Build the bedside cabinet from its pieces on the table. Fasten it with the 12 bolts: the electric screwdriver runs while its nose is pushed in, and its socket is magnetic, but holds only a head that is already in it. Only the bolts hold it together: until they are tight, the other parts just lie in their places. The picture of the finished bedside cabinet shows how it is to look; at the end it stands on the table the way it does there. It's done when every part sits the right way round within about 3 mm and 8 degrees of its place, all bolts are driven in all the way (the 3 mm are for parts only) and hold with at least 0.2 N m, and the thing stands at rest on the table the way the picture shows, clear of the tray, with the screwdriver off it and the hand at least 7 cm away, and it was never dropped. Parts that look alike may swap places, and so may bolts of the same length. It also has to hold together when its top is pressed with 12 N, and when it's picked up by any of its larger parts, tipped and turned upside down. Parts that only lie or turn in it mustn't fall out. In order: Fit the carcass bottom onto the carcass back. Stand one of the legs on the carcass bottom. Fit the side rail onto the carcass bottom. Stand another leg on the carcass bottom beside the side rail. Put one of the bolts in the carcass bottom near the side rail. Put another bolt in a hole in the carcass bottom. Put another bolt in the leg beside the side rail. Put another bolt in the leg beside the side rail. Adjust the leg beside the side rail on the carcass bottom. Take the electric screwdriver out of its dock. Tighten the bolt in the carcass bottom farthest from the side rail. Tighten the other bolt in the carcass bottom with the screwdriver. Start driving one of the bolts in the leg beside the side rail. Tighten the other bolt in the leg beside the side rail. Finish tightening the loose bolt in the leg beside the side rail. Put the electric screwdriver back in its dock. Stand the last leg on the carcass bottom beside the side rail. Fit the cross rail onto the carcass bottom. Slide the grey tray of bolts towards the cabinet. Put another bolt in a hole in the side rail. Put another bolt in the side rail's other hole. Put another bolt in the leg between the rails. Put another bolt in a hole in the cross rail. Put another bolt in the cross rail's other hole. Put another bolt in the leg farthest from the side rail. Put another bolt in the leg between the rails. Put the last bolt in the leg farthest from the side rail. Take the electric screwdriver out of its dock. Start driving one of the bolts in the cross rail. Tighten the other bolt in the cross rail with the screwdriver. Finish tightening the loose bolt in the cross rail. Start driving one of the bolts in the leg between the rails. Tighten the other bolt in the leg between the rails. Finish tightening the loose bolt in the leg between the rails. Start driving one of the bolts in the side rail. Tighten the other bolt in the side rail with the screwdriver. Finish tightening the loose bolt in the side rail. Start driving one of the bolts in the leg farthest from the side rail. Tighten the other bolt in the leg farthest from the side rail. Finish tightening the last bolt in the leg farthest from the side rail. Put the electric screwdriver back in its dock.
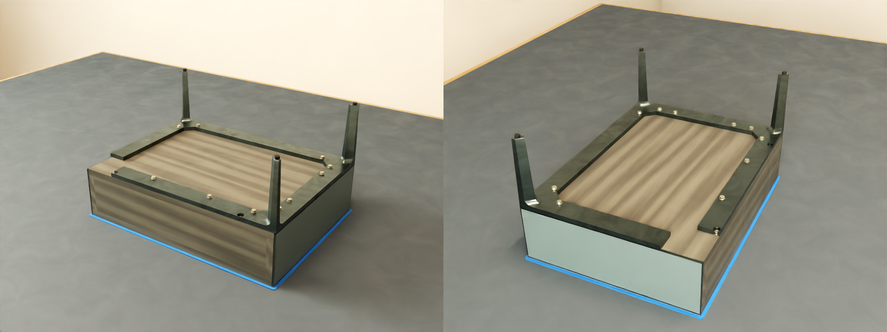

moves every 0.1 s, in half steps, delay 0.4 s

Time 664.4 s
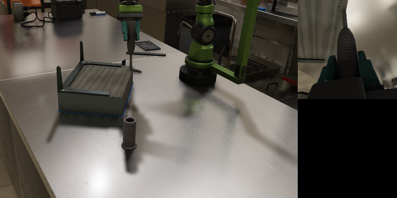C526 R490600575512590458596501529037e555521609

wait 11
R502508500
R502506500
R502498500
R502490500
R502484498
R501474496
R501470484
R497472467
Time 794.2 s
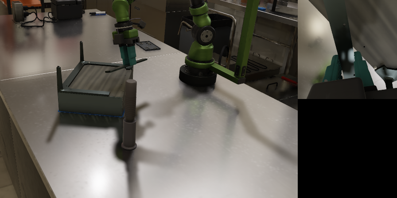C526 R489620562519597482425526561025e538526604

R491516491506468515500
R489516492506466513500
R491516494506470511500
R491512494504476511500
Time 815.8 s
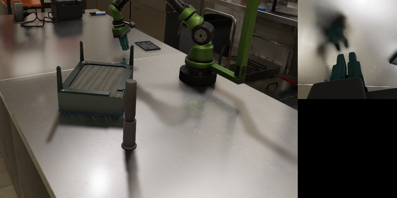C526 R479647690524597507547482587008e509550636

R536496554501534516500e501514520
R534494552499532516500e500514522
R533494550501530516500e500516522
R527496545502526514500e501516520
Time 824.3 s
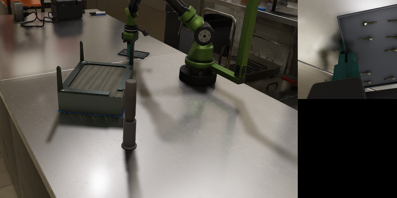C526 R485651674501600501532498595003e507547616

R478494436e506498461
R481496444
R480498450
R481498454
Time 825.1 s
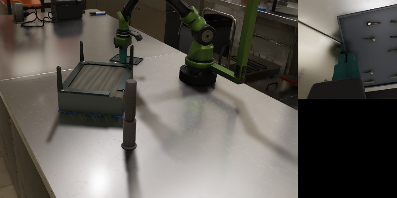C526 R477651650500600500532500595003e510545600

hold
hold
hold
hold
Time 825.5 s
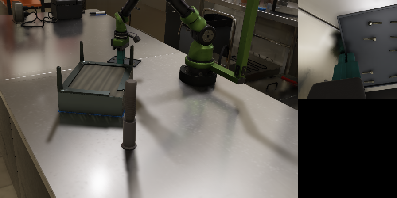C526 R475651644500600500532500595003e511544596

hold
R500504500500500500514
R500504500500500500506
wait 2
R500500502
hold
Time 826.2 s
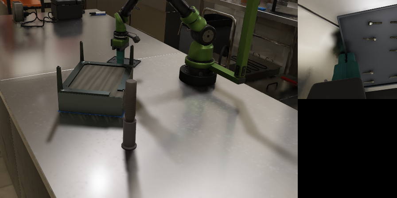C526 R474651643500600500532500595003e512544596

hold
hold
hold
hold
hold
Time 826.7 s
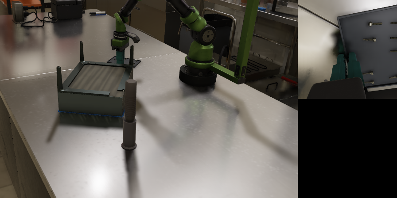C526 R474651643500600500532500595007e511544596

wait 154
R500498500
R500492500
R498484500
R498480500501496496500
R498478500499492492500
R496478499498488488500
R498482502499482484500
R498490502498478477500
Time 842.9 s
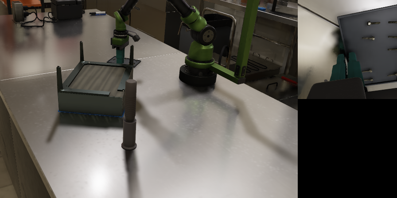C526 R474649643500600500532500595007e512544596

R498496500498476475500
R498496500500474476500
R500496502502474476500
R499496504502476476500
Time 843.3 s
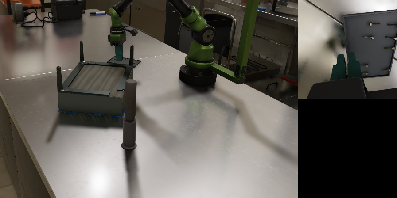C526 R474645643511599500521498598007e512544596

R497494506502476476503
R497492506504474476500
R499492506505472479500
R499492506505472479500
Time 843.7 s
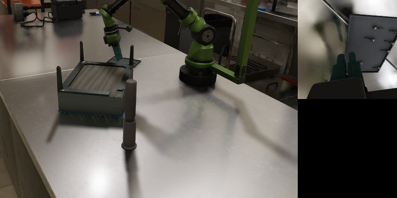C526 R473644643529596504502496600007e507549597

R497494508505474479500
R496494510507474481500
R496494510509472481500e491524480
R494494509509470481500
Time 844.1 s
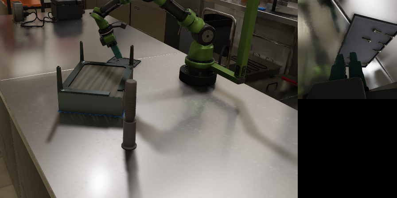C526 R473642645543589514481494598010e504554596

R492496511509470481500
R490496511509472483500
R490498513508470485500
R490502515508470485500
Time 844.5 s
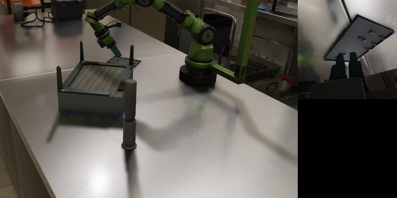C526 R472641647551581529460493591010e501558594

R488506514508470485500
R486508514508468487500
R486510514508468487500
R483512516508470487500
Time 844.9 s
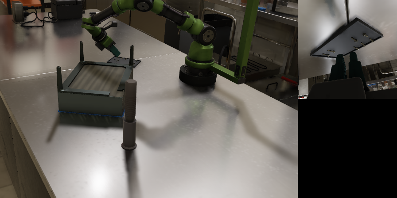C526 R470640649552572545440493580010e500562590

R481514515506472487500
R484514512506474491500
R487510508505480493500
R491508505503488494500
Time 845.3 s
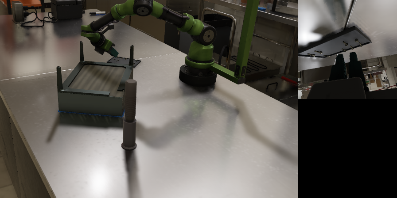C526 R467642652547564561423496564010e499566586

R493506503500492498500
R498502502500496500500
hold
hold
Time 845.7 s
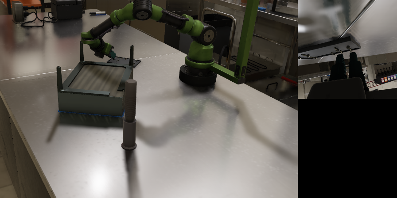C526 R464645655540558571413500550010e499569584

R500500500
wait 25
R500500502
R503502507
R508502511
R513504518
R517504523
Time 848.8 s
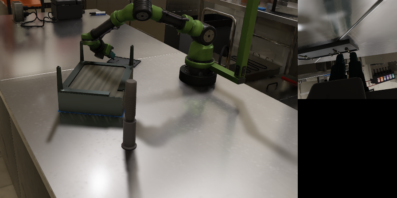C526 R463645655539558572412500548010e499570584

R517506523500498500500
R515506521e500502498
R510510514
R503510505
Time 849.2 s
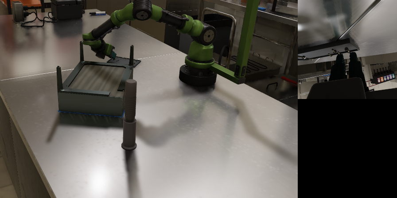C526 R464646657539558572412500548010e499569584

R502508502
R500506500
R500504500
hold
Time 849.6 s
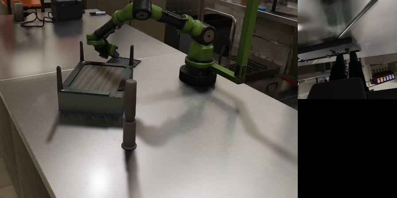C526 R468647662538558572412500547010e498570585

R500502500500500500490
hold
hold
hold
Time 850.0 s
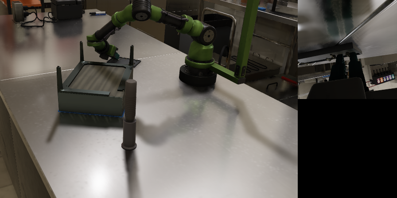C526 R468649662538558572412500547010e498570585

hold
hold
hold
hold
hold
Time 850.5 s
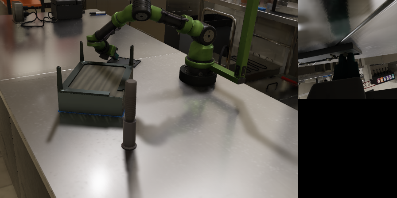C526 R468649662538557572412500547002e498570585

hold
hold
R500502500500500500514
R500502500500500500509
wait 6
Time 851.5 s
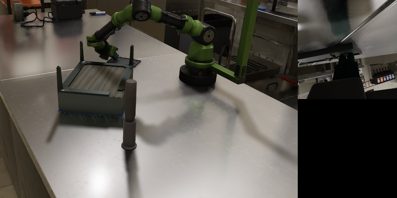C526 R468649662539557572412500547001e498571585

R500500498
R497500493
R495500491
R494500489
R494500489
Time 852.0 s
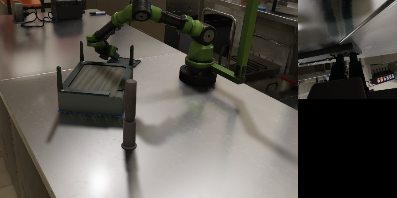C526 R468649662538557572412500547010e498571585

R495500493
R499500496
hold
R500500500500500500489
